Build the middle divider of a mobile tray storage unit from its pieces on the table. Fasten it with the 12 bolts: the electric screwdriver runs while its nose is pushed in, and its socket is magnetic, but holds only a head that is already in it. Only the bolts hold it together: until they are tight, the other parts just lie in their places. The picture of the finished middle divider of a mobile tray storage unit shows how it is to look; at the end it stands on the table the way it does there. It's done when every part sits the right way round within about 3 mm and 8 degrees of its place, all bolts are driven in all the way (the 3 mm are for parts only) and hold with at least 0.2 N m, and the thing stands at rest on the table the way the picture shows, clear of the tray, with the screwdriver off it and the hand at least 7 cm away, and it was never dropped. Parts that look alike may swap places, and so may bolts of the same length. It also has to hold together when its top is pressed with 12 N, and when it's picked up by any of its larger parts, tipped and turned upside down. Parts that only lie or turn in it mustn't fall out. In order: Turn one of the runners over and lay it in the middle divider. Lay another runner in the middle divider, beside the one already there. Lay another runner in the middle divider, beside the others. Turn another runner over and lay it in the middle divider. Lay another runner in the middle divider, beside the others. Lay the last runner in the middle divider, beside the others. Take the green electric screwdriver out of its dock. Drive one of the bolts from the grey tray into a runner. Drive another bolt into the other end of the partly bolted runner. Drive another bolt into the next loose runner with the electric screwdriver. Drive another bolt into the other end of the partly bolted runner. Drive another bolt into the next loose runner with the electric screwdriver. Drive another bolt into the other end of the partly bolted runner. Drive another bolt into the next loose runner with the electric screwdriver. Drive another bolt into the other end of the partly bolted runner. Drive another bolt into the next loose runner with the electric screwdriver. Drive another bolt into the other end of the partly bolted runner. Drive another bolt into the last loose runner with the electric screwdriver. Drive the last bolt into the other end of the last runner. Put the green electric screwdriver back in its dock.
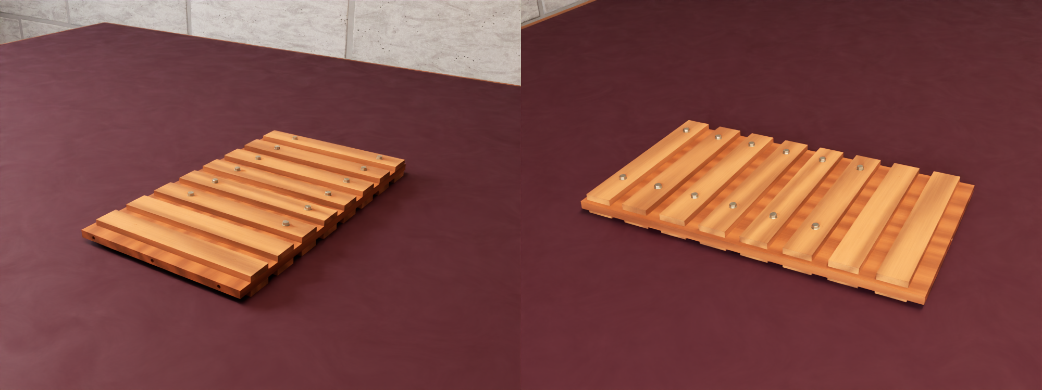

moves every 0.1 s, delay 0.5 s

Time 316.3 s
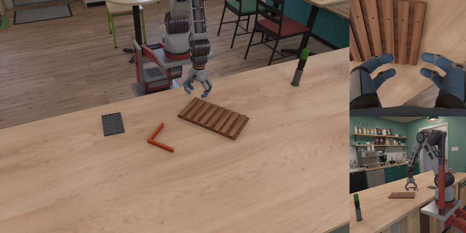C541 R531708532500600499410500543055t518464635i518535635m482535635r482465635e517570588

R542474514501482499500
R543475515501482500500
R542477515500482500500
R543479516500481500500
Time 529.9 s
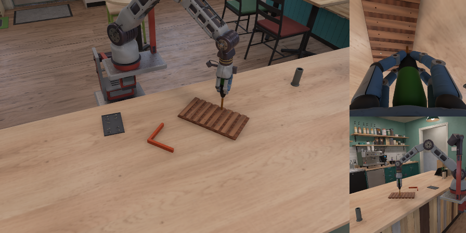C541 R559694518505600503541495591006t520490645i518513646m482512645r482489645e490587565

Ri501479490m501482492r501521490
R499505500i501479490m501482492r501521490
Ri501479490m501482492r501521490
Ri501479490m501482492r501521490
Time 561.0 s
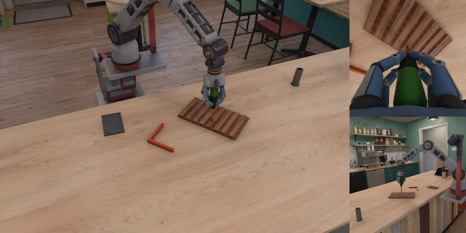C541 R545694496505600498599495510006t520490645i518513646m482512645r482489645e483587556

Ri501480491m501480490r501521490
R499504500i501480491m501480490r501521490
R499505500i501480491m501480490r501521490
Ri501480491m501480490r501521490
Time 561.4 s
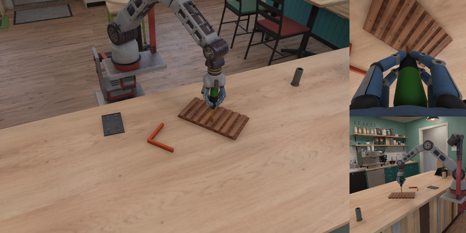C541 R545694496505600498599495510006t520490645i518513646m482512645r482489645e483588556

Ri501480491m501480490r501521490
Ri501480491m501480490r501521490
Ri501480491m501480490r501521490
Ri501480491m501480490r501521490
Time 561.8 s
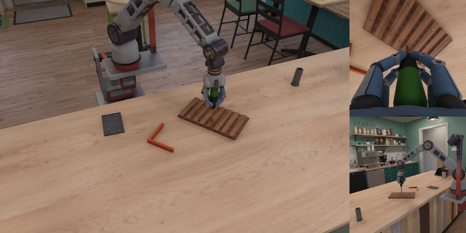C541 R545694496505600498599495510006t520490645i518513646m482512645r482489645e483588556

Ri501480491m501480490r501521490
R500505501i501480491m501480490r501521490
Ri501480491m501480490r501521490
Ri501480491m501480490r501521490
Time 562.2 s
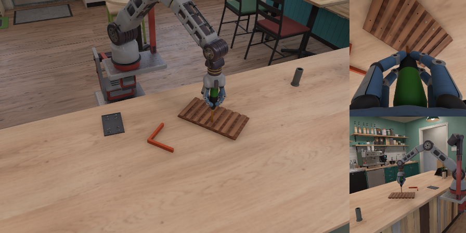C541 R545694496505600498599495510006t520490645i518513646m482512645r482489645e483588556

R499504500i501480491m501480490r501521490
Ri501480491m501480490r501521490
Ri501480491m501480490r501521490
R500505500i501480491m501480490r501521490
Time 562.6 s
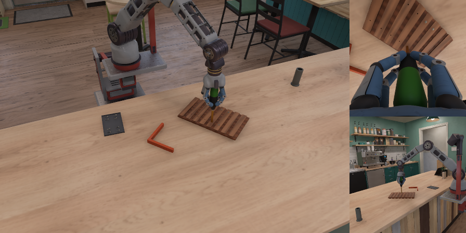C541 R545695496505600498599495510006t520490645i518513646m482512645r482489645e483588556

Ri501480491m501480490r501521490
Ri501480491m501480490r501521490
Ri501480491m501480490r501521490
Ri501480491m501480490r501521490
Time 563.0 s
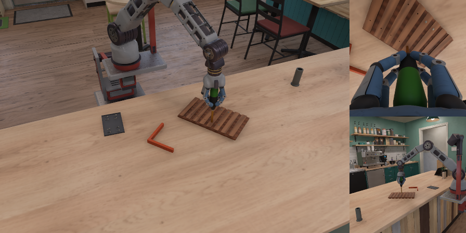C541 R545695496505600498599495510006t520490645i518513646m482512645r482489645e483588556

Ri501480491m501480490r501521490
Ri501480491m501480490r501521490
Ri501480491m501479489r501520490
Ri501480491m501479490r501520490
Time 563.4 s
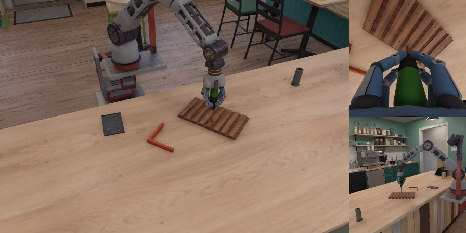C541 R545695496505600498599495510006t520490645i518513646m482512645r482489645e483588556

Rt498513494i501480491m501479490r501520490
Ri501480491m501479490r501520490
Ri501480491m501479490r501520490
Ri501480491m501479490r501520490
